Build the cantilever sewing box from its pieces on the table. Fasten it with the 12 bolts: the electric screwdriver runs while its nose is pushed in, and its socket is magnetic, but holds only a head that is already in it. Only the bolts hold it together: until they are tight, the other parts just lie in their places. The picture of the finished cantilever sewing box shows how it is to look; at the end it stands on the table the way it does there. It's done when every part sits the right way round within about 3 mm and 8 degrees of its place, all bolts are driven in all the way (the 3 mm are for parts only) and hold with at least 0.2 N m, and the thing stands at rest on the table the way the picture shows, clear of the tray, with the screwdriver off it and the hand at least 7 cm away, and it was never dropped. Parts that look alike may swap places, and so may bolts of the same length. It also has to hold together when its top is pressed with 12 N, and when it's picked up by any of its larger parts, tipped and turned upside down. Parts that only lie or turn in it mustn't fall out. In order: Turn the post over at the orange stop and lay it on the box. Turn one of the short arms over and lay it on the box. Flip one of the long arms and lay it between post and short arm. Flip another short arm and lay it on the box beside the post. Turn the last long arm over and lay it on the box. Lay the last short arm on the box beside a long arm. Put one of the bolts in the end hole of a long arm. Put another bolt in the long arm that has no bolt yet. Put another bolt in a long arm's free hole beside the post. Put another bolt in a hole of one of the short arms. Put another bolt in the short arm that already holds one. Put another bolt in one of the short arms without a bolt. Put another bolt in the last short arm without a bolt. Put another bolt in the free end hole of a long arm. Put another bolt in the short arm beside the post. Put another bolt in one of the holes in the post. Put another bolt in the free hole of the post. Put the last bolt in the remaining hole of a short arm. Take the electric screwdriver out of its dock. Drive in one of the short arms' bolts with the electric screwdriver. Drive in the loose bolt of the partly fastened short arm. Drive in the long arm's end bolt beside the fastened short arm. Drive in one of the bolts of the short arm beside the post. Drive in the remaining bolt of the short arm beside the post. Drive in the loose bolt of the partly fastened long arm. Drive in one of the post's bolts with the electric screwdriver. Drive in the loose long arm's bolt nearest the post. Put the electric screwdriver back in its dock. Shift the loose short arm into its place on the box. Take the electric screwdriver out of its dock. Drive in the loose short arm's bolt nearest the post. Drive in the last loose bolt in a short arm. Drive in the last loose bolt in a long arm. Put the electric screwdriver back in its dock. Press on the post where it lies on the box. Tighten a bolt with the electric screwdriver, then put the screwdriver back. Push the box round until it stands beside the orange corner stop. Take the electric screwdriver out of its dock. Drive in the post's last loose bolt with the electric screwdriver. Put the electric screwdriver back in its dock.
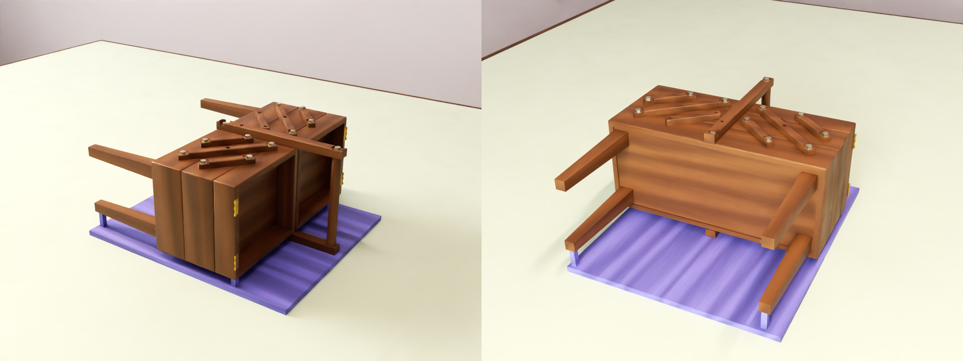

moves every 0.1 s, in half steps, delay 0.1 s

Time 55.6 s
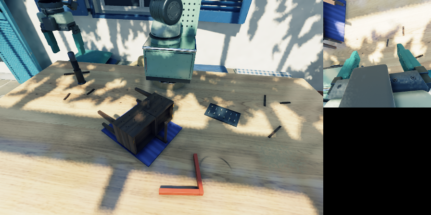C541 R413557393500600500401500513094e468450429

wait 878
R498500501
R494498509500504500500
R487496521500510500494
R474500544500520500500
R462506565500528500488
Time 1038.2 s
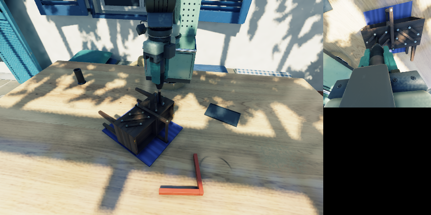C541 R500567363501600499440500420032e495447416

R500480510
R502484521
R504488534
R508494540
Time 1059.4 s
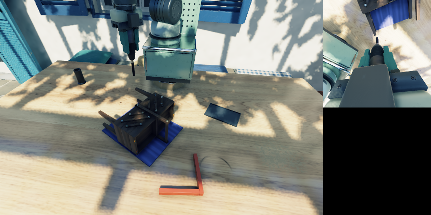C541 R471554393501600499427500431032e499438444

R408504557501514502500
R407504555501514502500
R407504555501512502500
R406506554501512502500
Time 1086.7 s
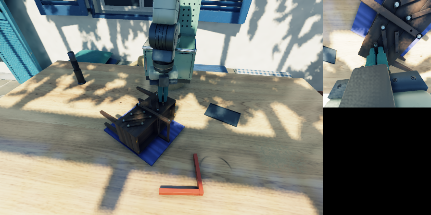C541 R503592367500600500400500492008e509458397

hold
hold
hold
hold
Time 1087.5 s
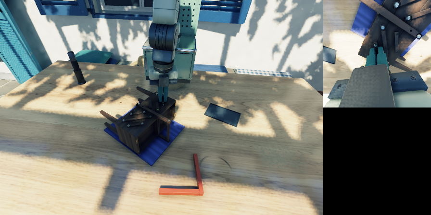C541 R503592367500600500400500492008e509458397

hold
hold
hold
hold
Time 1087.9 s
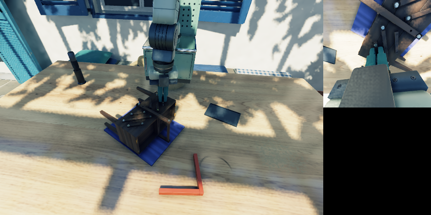C541 R503592367500600500400500492008e509458397

hold
hold
hold
hold
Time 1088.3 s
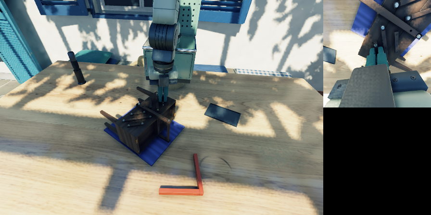C541 R503592367500600500400500492008e509458397

hold
hold
hold
hold
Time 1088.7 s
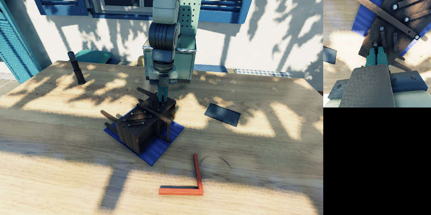C541 R503592367500600500400500492008e509458398

hold
hold
hold
hold
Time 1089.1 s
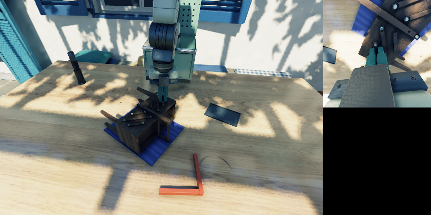C541 R503592367500600500400500492008e509458398

hold
hold
hold
hold
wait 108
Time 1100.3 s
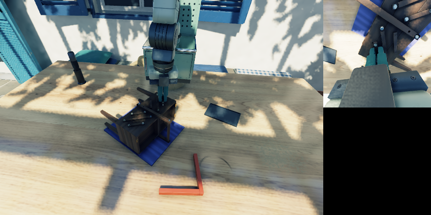C541 R503592367500600500400500492008e509458398

hold
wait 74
R503500501498500501500
R506500501
R508500502497500502500
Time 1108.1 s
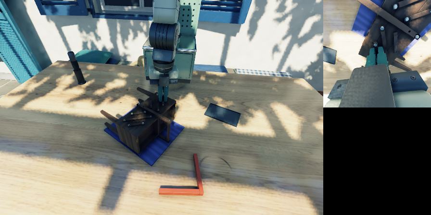C541 R503592367500600499400500492008e509458398

R507500500
R506500501
hold
R501502502
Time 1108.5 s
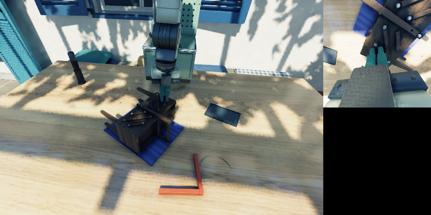C541 R504592367499600498400499492008e511457398

R500502500
R500504500
hold
R500504500
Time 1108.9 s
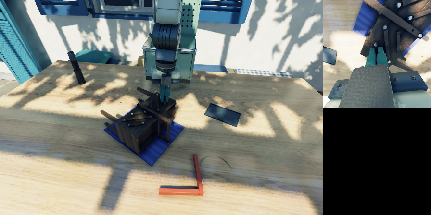C541 R504593367499600498400499492008e511458398

hold
R500504500
hold
hold
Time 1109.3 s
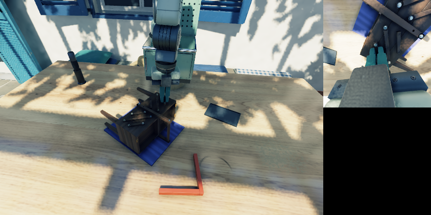C541 R504593367499600498400499492008e511458397

hold
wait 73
R500502500
hold
R500504500
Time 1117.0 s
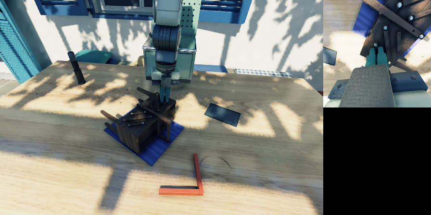C541 R504593367499600498400499492008e511458397

R500504500
R500506500
hold
R500504500
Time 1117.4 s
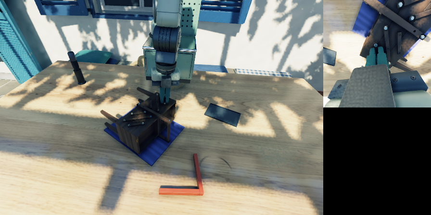C541 R504594367499600498400499492008e511459396

R500504500
hold
hold
hold
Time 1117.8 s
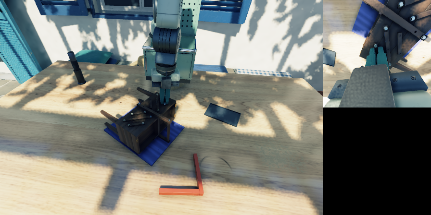C541 R504595367499600498400499492008e511459396

hold
hold
hold
hold
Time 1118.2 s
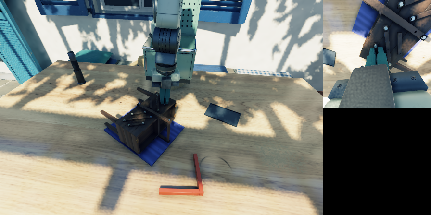C541 R504595367499600498400499492008e511459396

hold
hold
hold
hold
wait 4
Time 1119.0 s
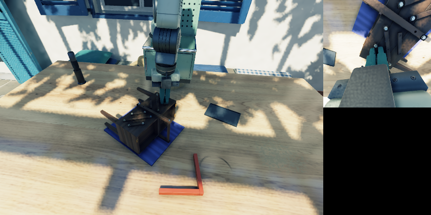C541 R504595367499600498400499492008e511459396

hold
hold
hold
hold
hold
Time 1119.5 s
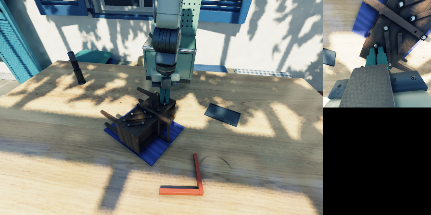C541 R504595367499600498400499492008e511459396

hold
hold
hold
hold
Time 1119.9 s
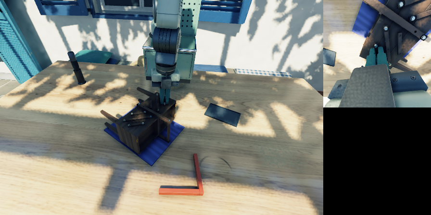C541 R504595367499600498400499492008e511459396

hold
hold
hold
hold
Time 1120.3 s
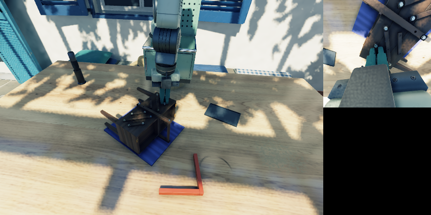C541 R504595367499600498400499492008e511459396

hold
hold
hold
hold
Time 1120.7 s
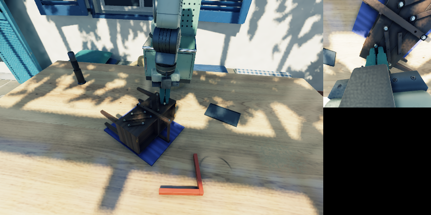C541 R504595367499600498400499492008e511459396

hold
hold
hold
hold
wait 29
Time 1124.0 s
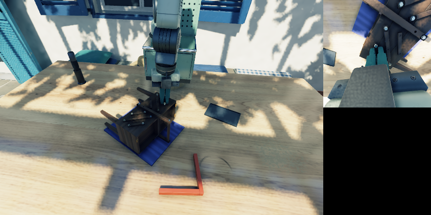C541 R504595367499600498400499492008e511459396

hold
hold
hold
hold
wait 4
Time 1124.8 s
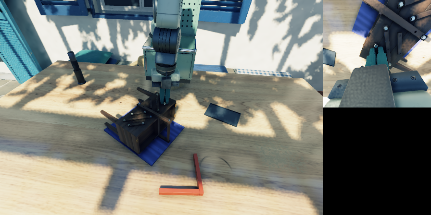C541 R505595367499600498400499492008e511459396

hold
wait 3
R500500500500500500514
R500500500500500500507
hold
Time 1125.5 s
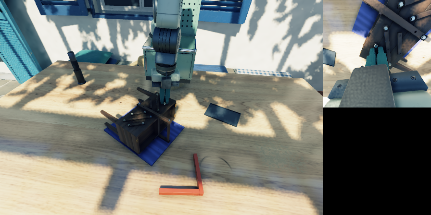C541 R504595367499600498400499492013e511459396

hold
hold
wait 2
R500498500
R500494500
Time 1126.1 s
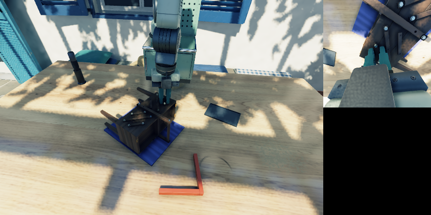C541 R505595367499600498400499492015e511459396

R500490500
R500486500
R500484500
R498484501500500500504
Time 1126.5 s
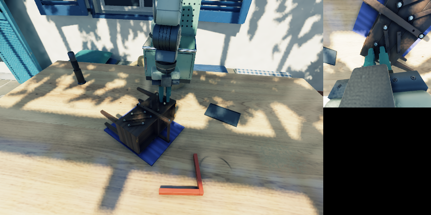C541 R504593367499600498400499493015e511458397

R493482504
R482476512500502500500
R460468527
R441462538500504500503
